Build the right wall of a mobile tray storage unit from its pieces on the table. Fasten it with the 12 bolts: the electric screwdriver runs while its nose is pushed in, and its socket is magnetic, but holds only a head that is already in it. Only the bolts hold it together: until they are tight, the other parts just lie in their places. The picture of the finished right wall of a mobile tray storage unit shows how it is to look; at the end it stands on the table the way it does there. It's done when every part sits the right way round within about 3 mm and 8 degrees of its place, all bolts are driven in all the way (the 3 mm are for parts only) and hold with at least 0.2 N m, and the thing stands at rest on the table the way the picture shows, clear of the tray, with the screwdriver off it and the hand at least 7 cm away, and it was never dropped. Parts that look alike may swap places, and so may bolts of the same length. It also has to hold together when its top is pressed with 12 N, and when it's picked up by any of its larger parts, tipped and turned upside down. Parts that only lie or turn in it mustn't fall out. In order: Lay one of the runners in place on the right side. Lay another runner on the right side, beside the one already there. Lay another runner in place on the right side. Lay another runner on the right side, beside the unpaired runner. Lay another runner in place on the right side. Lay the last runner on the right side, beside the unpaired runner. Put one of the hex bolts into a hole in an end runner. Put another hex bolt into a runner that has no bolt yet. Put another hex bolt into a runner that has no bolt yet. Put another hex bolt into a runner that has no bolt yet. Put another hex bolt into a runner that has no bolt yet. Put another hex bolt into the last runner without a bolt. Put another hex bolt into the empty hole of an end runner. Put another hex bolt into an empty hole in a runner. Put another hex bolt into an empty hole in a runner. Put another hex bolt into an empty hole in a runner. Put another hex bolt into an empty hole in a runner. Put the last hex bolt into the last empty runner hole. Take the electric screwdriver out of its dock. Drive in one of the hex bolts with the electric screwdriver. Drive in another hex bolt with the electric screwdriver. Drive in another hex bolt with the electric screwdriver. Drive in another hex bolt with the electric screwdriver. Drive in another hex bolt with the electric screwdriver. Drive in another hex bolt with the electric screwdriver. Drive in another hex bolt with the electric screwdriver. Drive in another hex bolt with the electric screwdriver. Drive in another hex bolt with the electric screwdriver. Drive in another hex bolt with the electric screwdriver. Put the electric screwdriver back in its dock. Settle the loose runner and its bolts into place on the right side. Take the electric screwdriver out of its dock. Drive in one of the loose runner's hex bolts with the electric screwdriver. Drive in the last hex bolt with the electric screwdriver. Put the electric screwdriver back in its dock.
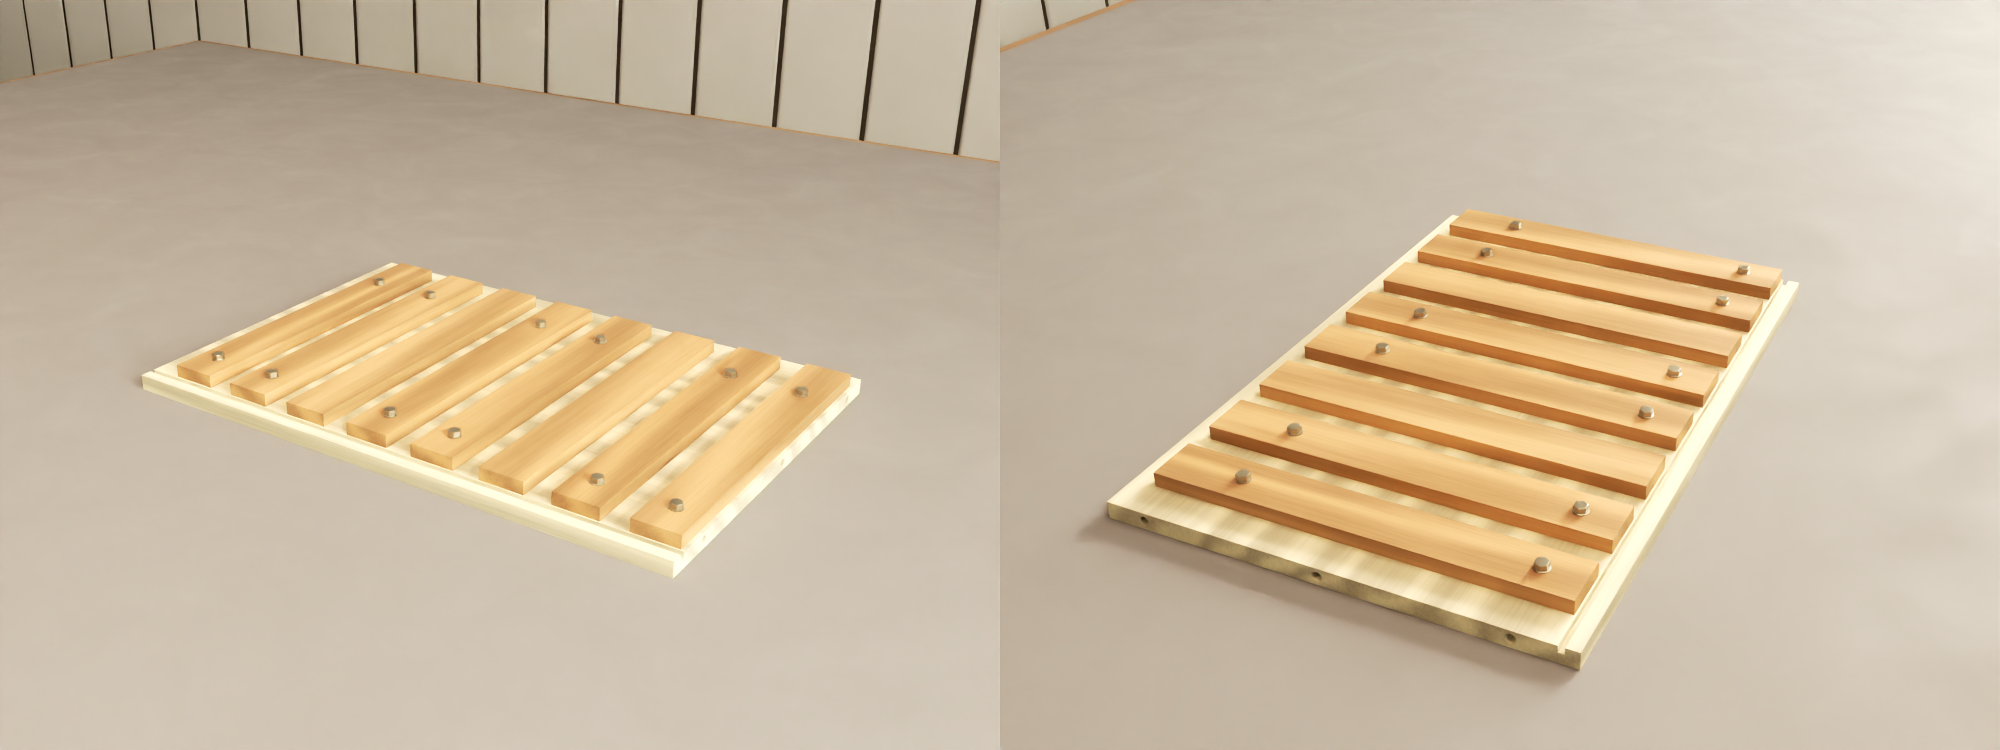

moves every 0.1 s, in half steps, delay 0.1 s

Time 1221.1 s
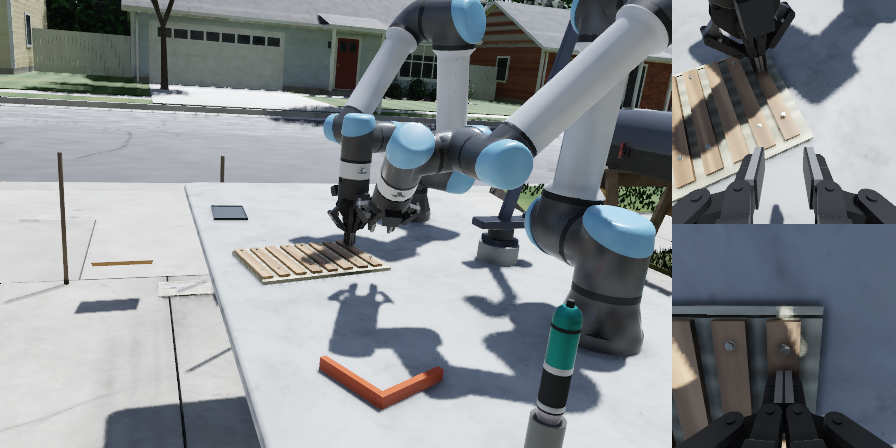C515 R515603590500600501589499545000 L529579542495571570600503504030

L519464403483496507500
L519466401483498507500
L517468402484498505500
L517468402482498505500
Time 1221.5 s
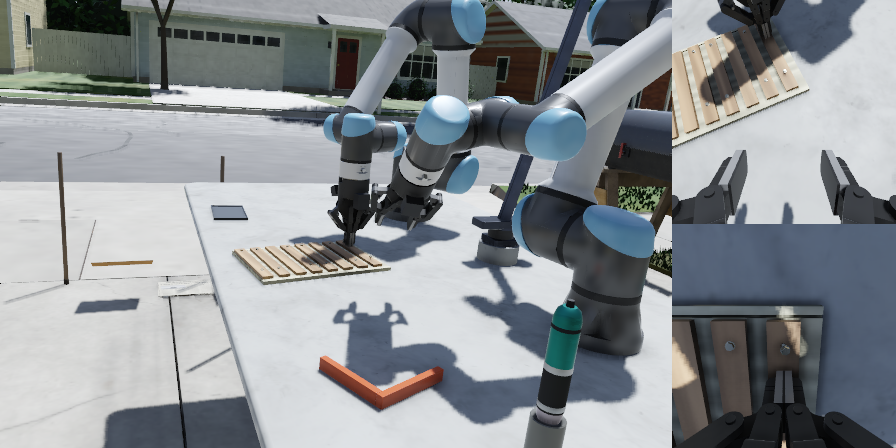C515 R515603590500600501589499545000 L533571521488578562599510507056

L519466401482498505500
L519468403482496503500
L520470399483496501500
L520472399483498501500
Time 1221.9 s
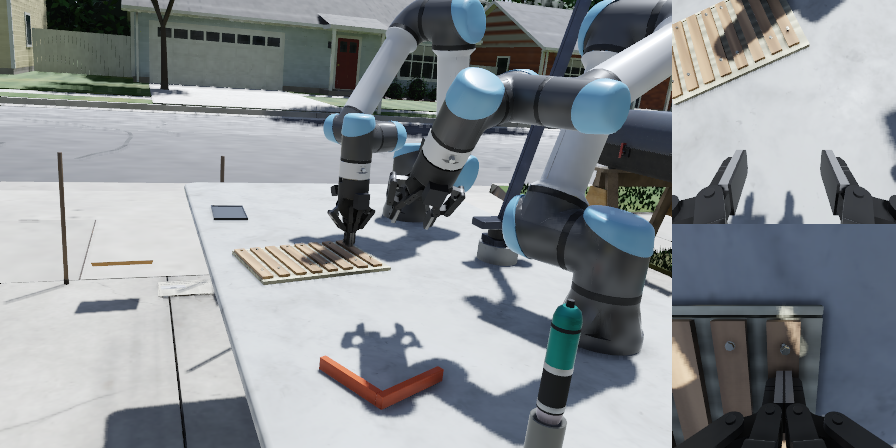C515 R515603590500600501589499545000 L537564500482584552598515509056

L518474399481498500500
L518476399481498500500
L519476397482498498500
L519476397482498498500
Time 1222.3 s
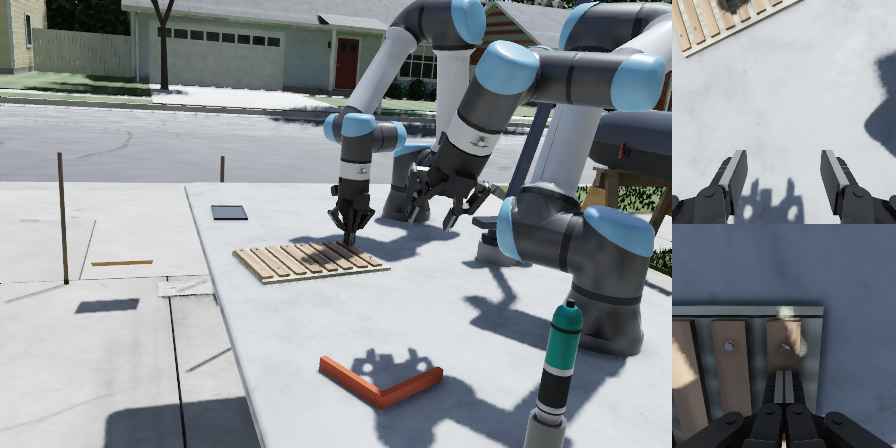C515 R515603590500600501589499545000 L541558479480589540598518509056

L520478397482498496500
L520480399482496496500
L520480397483496494500
L520480397485498495500
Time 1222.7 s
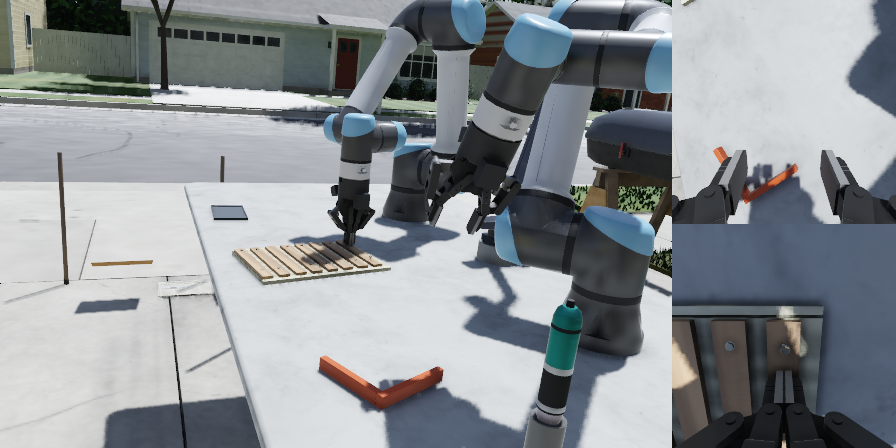C515 R515603590500600501589499545000 L545553457480594529598518509056

L520482397485498493500
L519482395483498493500
L519484395483498493500
L521484395486496491500
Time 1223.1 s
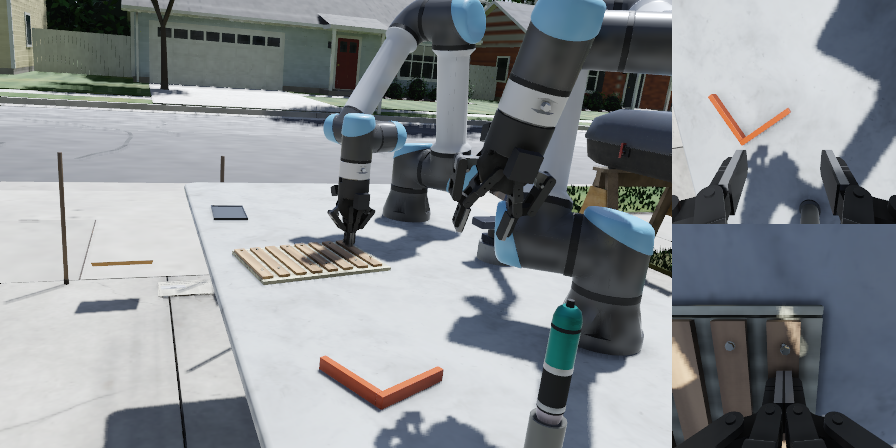C515 R515603590500600501589499545000 L550548435484597518599515509056

L522486394486496491500
L519488395487498489500
L519492397487498489500
L519492401489498490500
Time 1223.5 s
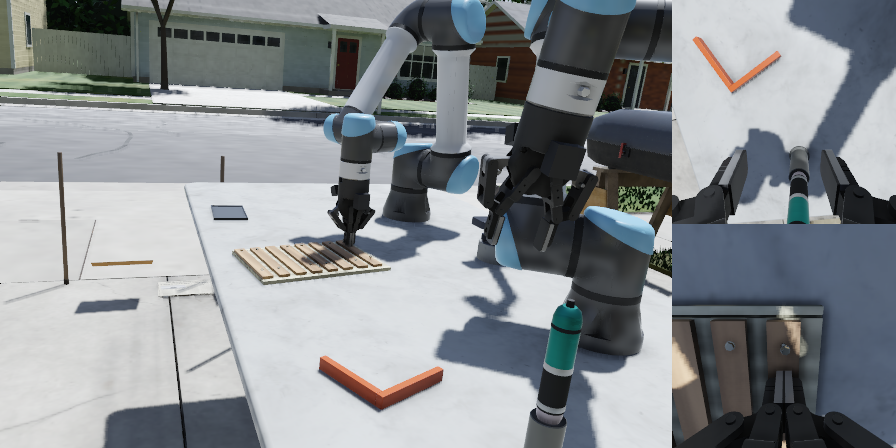C515 R515603590500600501589499545000 L554545412490599510599509510056

L519494407489498490500
L516496417490498491500
L513496435494498492500
L511498447494498492500
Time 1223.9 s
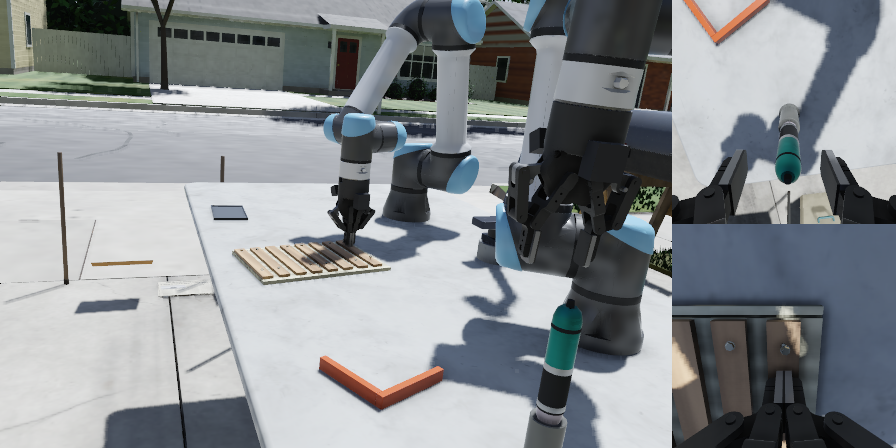C515 R515603590500600501589499545000 L558544394497600503599503511056

L508498463
L504498474497498497500
L502498486
hold
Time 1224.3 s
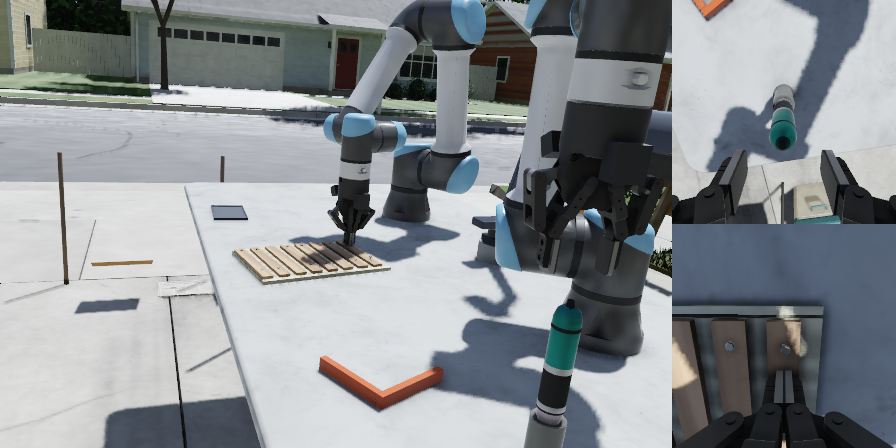C515 R515603590500600501589499545000 L560543386500600501599500512056

hold
hold
hold
hold
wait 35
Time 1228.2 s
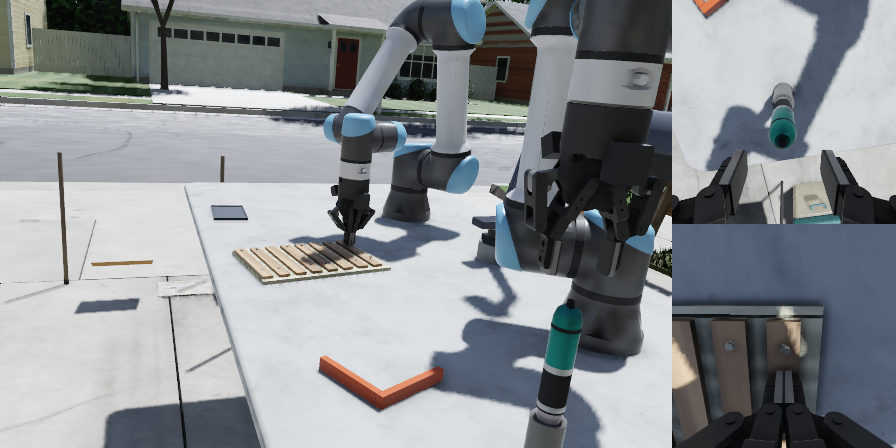C515 R515603590500600501589499545000 L560543386500600501599500512056

hold
hold
hold
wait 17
L500510500
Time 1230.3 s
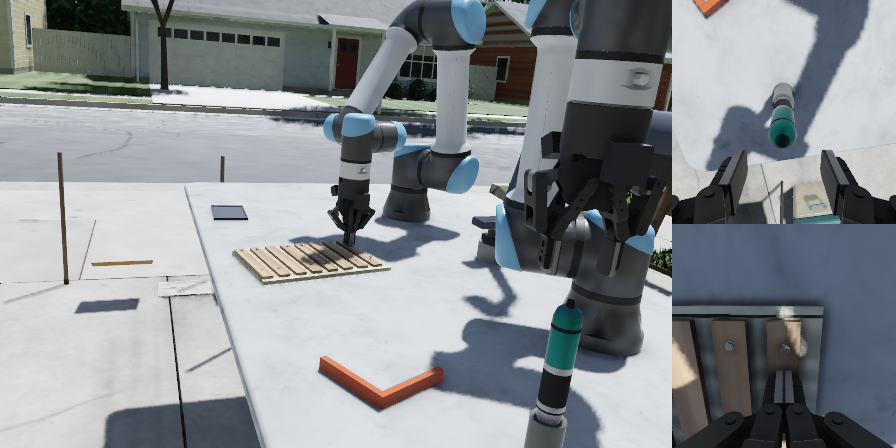C515 R515603590500600501589499545000 L560543386500600501599500512056

L501530498
L501550498
L499562497
L498564499
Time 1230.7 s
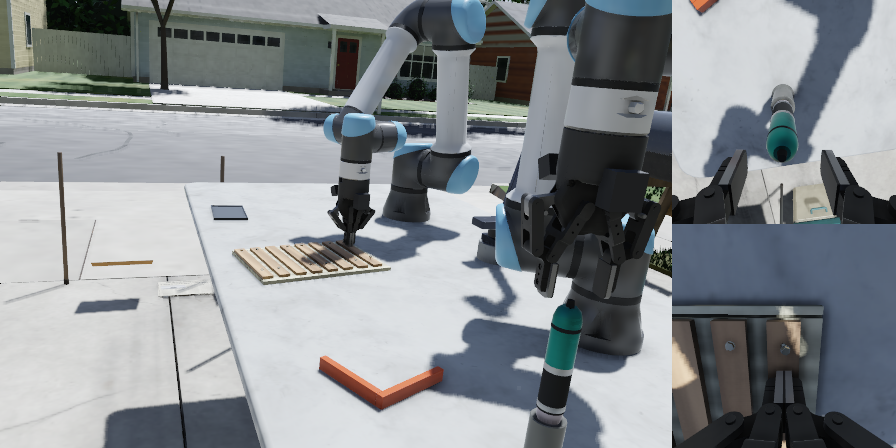C515 R515603590500600501589499545000 L560551386500600501599500512056

L500560500
L500548500
L500534500
L500522500
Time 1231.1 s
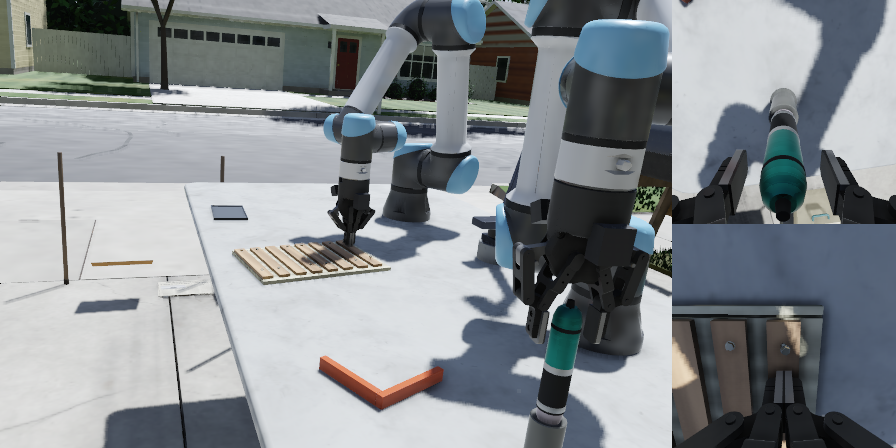C515 R515603590500600501589499545000 L560563386500600501599500512056

L500514500
L502508501498500499500
hold
hold
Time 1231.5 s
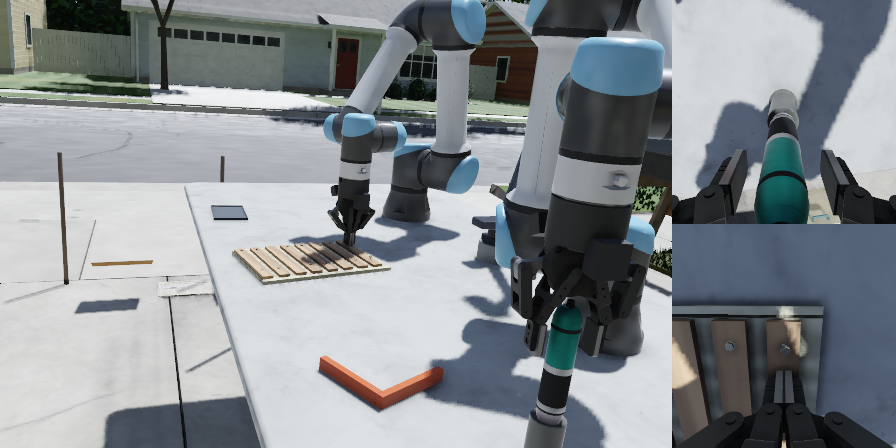C515 R515603590500600501589499545000 L560566386501600500599499512056

hold
L500500500500500500460
L500500500500500500460
L500500500500500500460
L500500500500500500469
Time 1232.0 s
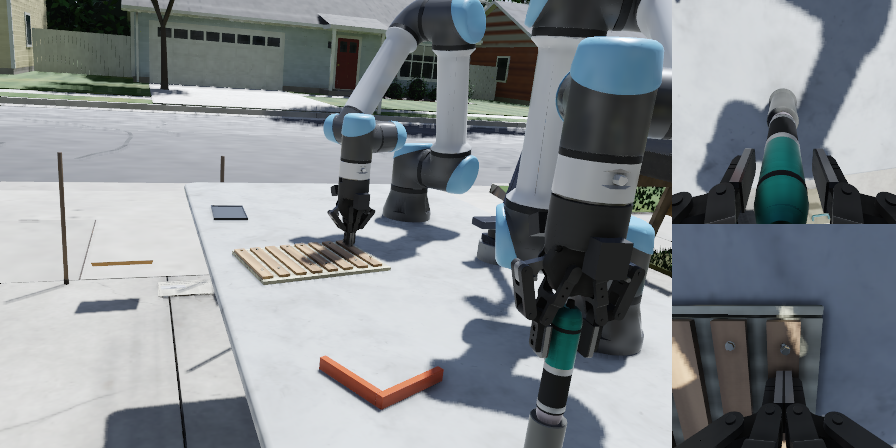C515 R515603590500600501589499545000 L560566386500600500599500512031

hold
hold
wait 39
L500496500
R500502500 L500478500
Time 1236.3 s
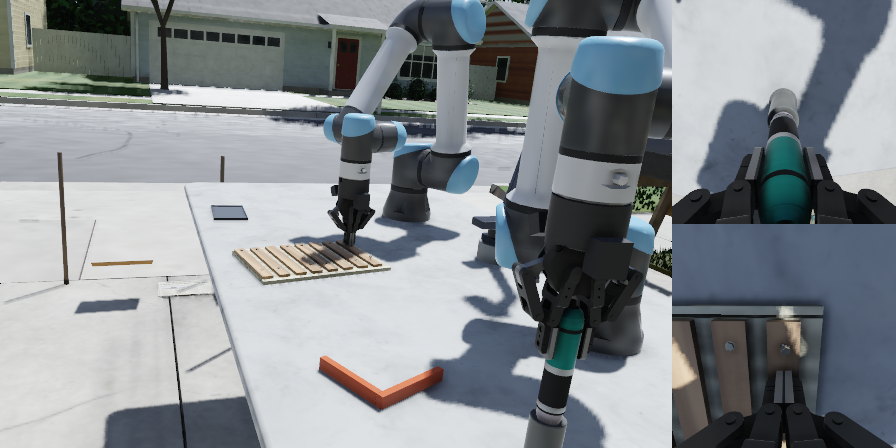C515 R515603590500600501589499545000 L560566386500600500599500512030

R500502500500500500514 L500452500
R500502500500500500508 L500420500
R500498500 L500400500
R501480496 L499390504
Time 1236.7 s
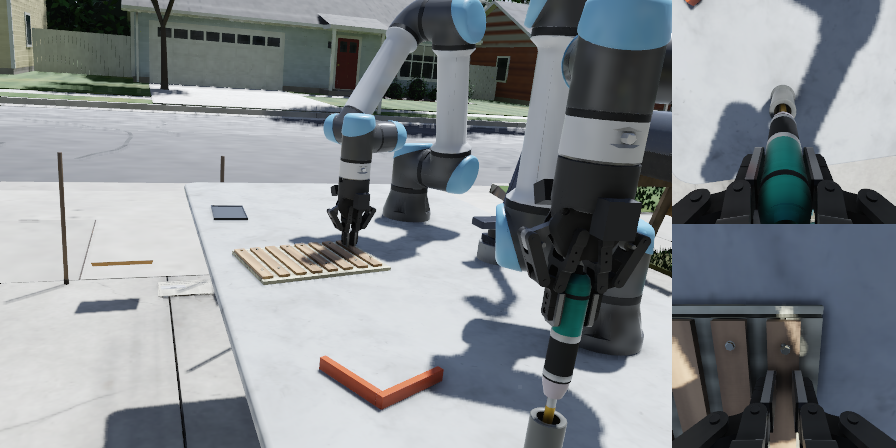C515 R515603590500600501589499545007 L560553386500600500599500512030

R502464492503504499494 L497396516
R502458488506520489500 L490420549
R502466488509538480500 L484452583
R501482492514552475500 L483476599
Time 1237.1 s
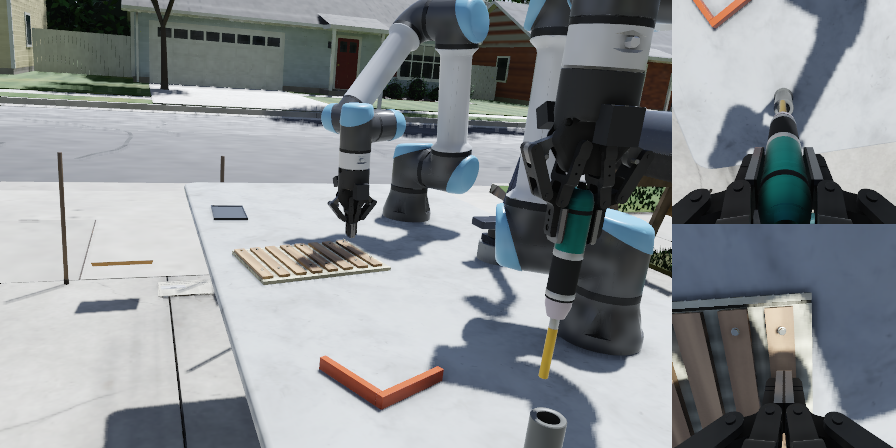C515 R515596588506600503593494535000 L558534393500600500599500512030

R500496494517558472500 L483490606
R501502496520560471500 L480494607
R501502496522560471500 L480496607
R499500496524560472500 L478496606
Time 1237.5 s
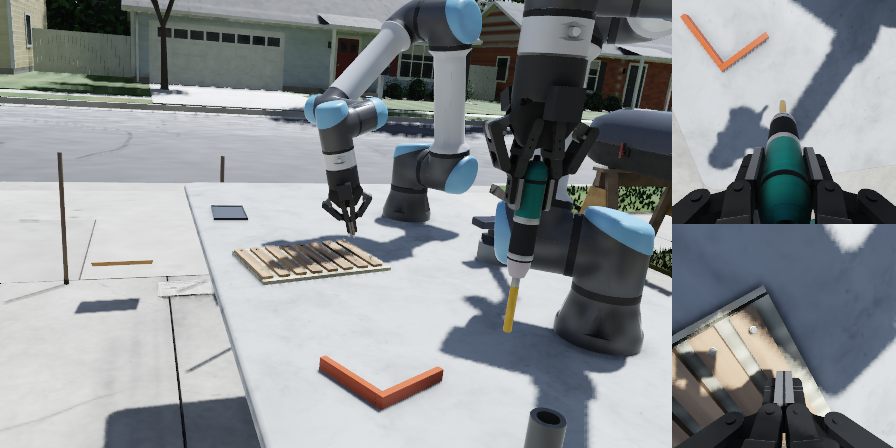C515 R516595587528596509596473491000 L555532416501600499599499512030

R499500496528560473500 L478498606
R499500496529558474500 L481500605
R500502494531556474500 L481500605
R499502496533556475500 L480500607
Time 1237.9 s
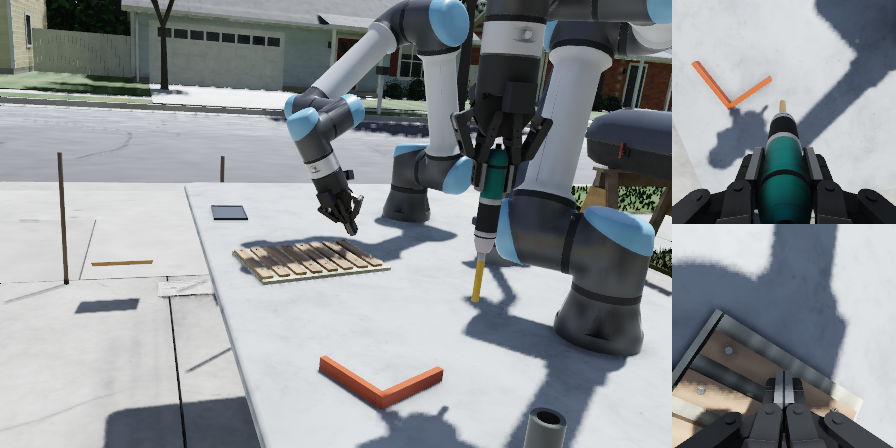C515 R516595586549586511575464445000 L550533440501600499599499512030

R501502496535554476500 L478500608
R500502494538554474500 L478502608
R500502494538550474500 L479506605
R499502496537546476500 L481508605
